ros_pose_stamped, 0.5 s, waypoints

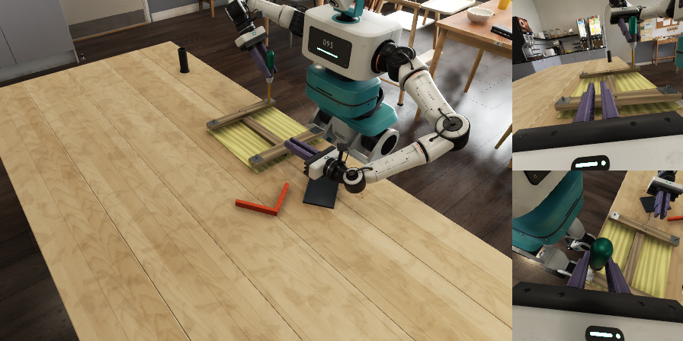R 284 -150 177, -17 61 -77, 96 27 1, 32. L 437 149 87, 7 -100 -3, -100 -7 -1, 13. Base. Camera 1138 889 839, -46 -61 -65, -80 60 -1
right_pose: {position: {x: 0.2842, y: -0.1500, z: 0.1768}, orientation: {x: -0.567, y: -0.752, z: -0.205, w: 0.266}}
right_gripper: {position: 0.0320}
left_pose: {position: {x: 0.4373, y: 0.1493, z: 0.0866}, orientation: {x: 0.523, y: -0.490, z: 0.512, w: 0.473}}
left_gripper: {position: 0.0129}
base: {forward: 0.0000, left: 0.0000, turn_left: 0.000}

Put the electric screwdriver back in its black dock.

right_pose: {position: {x: 0.2845, y: -0.1494, z: 0.1819}, orientation: {x: -0.550, y: -0.767, z: -0.193, w: 0.268}}
right_gripper: {position: 0.0000}
left_pose: {position: {x: 0.4375, y: 0.1492, z: 0.0865}, orientation: {x: 0.523, y: -0.490, z: 0.512, w: 0.473}}
base: {forward: 0.0001, left: 0.0000, turn_left: 0.000}
